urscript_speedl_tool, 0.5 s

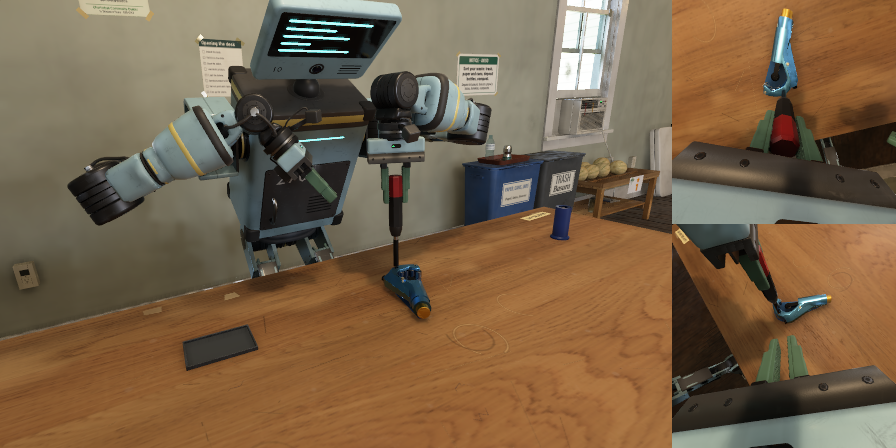R -21 168 751, 64 77 4, 6 0 -100, 12. L 116 186 777, 1 100 -2, -100 1 3, 28. Base. Camera 1143, -1 29 96, 100 5 0

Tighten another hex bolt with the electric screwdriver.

speedl(in_tool([0.000, 0.000, 0.000, 0.00, 0.00, 0.00]), a=5) # right
rq_move(228) # right
speedl(in_tool([0.000, 0.000, 0.000, 0.00, 0.00, 0.00]), a=5) # left
rq_move(252) # left
set_base([0.000, 0.000, 0.000])
